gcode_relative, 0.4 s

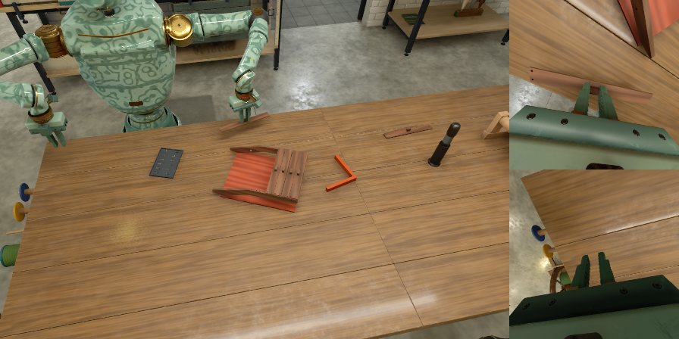R 470 -229 162, 1 1 -100, 0 100 1, 17. L 362 455 78, 0 0 -100, 29 -96 0, 17. Base. Camera 1457 305 1068, -63 11 -77, 17 99 0

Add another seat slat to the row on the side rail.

T2 G91 G1 X16.2 Y-4.8 Z33.3 A0.0 B-0.1 C37.5 S0.0
